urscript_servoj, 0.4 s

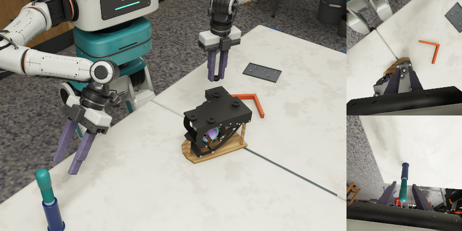R joints 96 54 -96 94 -119 107 -61, 513 -459 201, 8 -60 -80, 99 12 2, 56. L joints 90 31 -78 96 92 -102 50, 467 129 206, 0 0 -100, 26 97 0, 28. Torso joints 332. Base. Camera 1258 -737 971, -59 51 -63, 64 77 2
servoj([1.6715, 0.9446, -1.6739, 1.6401, -2.0849, 1.8683, -1.0671]) # right
rq_move(144) # right
servoj([1.5759, 0.5451, -1.3641, 1.6729, 1.6000, -1.7808, 0.8670]) # left
rq_move(199) # left
set_torso([0.332])
set_base([0.000, 0.000, 0.0000])

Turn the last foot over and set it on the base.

servoj([1.6364, 0.9412, -1.7524, 1.5897, -2.2276, 1.8160, -1.1193]) # right
servoj([1.5746, 0.5459, -1.3633, 1.6731, 1.6001, -1.7807, 0.8665]) # left
rq_move(205) # left
set_base([0.000, 0.000, -0.0005])
